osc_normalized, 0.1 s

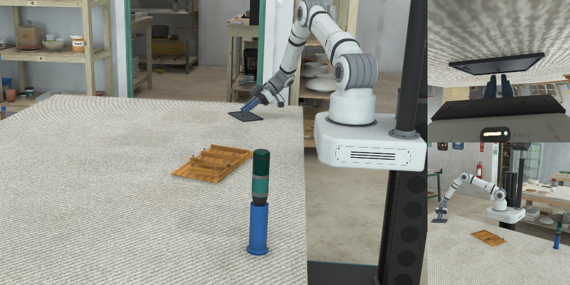R 437 -487 792, 73 38 -58, -46 89 0, 11. Base. Camera 301 1738 1335, 11 -95 -30, -99 -12 1

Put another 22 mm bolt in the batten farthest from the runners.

[0.005, 0.005, -0.007, 0.000, 0.000, -0.007, 0.80, 0.000, 0.000, 0.000]
